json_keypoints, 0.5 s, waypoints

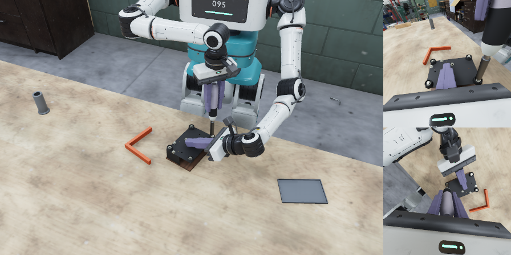R 424 59 204, -1 0 -100, 62 -78 0, 30. L 483 -8 67, -24 -86 -45, -96 27 -1, 0. Base. Camera 1271 244 918, -70 -22 -68, -29 96 -1
{"right": {"points": [424.3, 59.1, 324.3, 408.2, 78.3, 204.4, 439.0, 39.5, 204.3]}, "left": {"points": [511.8, 95.7, 120.3, 473.3, -4.8, 66.4, 492.5, -10.3, 66.6]}, "base": [0.0, 0.0, 0.000]}

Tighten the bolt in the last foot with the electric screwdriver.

{"right": {"points": [414.1, 51.3, 346.1, 406.6, 57.8, 226.1, 419.3, 41.8, 226.2]}, "left": {"points": [511.0, 96.1, 113.6, 472.4, -3.3, 57.7, 491.6, -8.7, 57.8]}}
